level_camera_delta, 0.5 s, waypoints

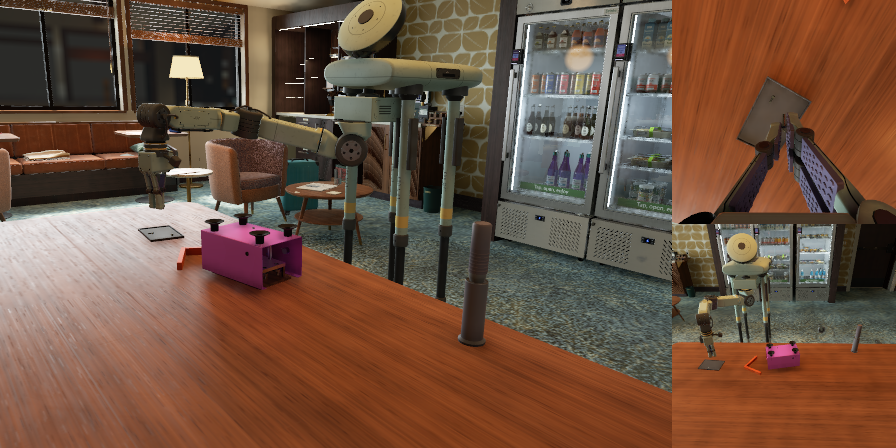R -505 315 1497, 0 100 0, -46 0 -89, 6. Base. Camera 419, 1 24 97, 100 -2 0

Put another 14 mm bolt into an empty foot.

R500493500500500500498 B500501500
